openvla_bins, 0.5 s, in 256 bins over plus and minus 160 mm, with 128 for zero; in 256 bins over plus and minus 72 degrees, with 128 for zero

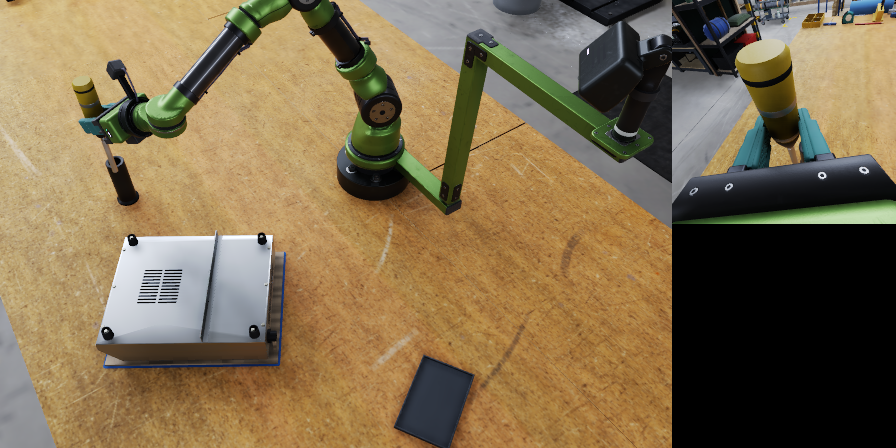R -450 -197 1148, -78 -9 62, 52 -64 56, 36. Camera 997, -1 -66 -75

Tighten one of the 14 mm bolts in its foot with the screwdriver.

161 192 91 129 125 123 70
